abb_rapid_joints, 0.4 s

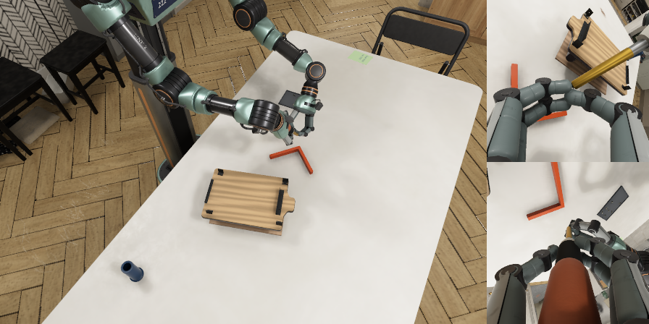R joints 25 -3 77 32 -95 -123, 570 -82 254, 8 57 -82, -64 66 39, 18, tips 0 -18 145, 12 16 146, -12 18 146. L joints 31 -6 39 53 -67 33, 575 -14 154, 13 -80 -58, -67 -50 55, 0, tips 0 5 129, 12 -4 130, -12 -3 130. Torso joints 900. Base. Camera 828 -720 1088, -32 45 -83, 86 52 -5
T_ROB_R: MoveAbsJ [24.8,-3.2,77.3,31.7,-94.5,-122.7], vmax, fine, tool0;
T_ROB_R: g_MoveTo 18.3;
T_ROB_R: Set_thumb [0.0,-18.4,145.5];
T_ROB_R: Set_index [11.5,16.1,146.2];
T_ROB_R: Set_middle [-11.5,17.8,145.6];
T_ROB_L: MoveAbsJ [30.6,-6.3,38.9,53.2,-67.0,33.1], vmax, fine, tool0;
T_ROB_L: g_MoveTo 0.0;
T_ROB_L: Set_thumb [0.0,4.8,128.8];
T_ROB_L: Set_index [11.5,-4.0,130.5];
T_ROB_L: Set_middle [-11.5,-2.9,129.9];
Set_torso [899.5];
Set_base [0.0,0.0,0.0];

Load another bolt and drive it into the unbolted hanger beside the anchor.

T_ROB_R: MoveAbsJ [24.7,-3.6,77.6,31.1,-94.9,-82.6], vmax, fine, tool0;
T_ROB_R: g_MoveTo 3.8;
T_ROB_R: Set_thumb [0.0,14.1,127.9];
T_ROB_R: Set_index [11.5,-8.5,134.5];
T_ROB_R: Set_middle [-11.5,-8.6,133.5];
T_ROB_L: MoveAbsJ [30.5,-6.3,39.1,53.1,-67.0,33.2], vmax, fine, tool0;
T_ROB_L: g_MoveTo 0.1;
T_ROB_L: Set_thumb [0.0,3.0,127.6];
T_ROB_L: Set_index [11.5,-1.8,129.3];
T_ROB_L: Set_middle [-11.5,-0.8,128.8];
Set_base [-0.1,0.0,0.0];
